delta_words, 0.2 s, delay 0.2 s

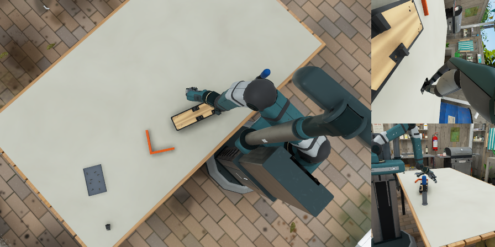R 41 1294 321, -9 77 63, -99 -2 -11, 0, tips 15 37 125, 17 55 126, 6 44 67. Base. Camera 1386, 1 99 11, 100 -1 0

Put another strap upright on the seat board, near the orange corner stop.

R left 27 up 1 near 33 ccw 4t501507498i501495498m500500500 B499500572
